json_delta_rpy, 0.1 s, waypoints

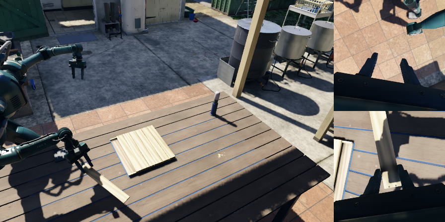R 517 -500 100, 37 -32 -87, -76 -64 -9, 39. L 441 304 171, -10 -28 -96, -94 34 0, 54. Base. Camera 679 -1352 1104, 21 76 -61, 97 -22 6

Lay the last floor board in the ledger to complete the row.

{"right": {"position": {"x": 38.6, "y": 63.6, "z": -5.7}, "rotation": {"roll": 0.1, "pitch": -0.4, "yaw": -2.3}, "grip": 0.25}, "left": {"position": {"x": -0.1, "y": 0.7, "z": 2.1}, "rotation": {"roll": -0.2, "pitch": 0.0, "yaw": 0.8}}, "base": {"forward": -0.3, "left": 0.3, "turn_left": 0.0}}
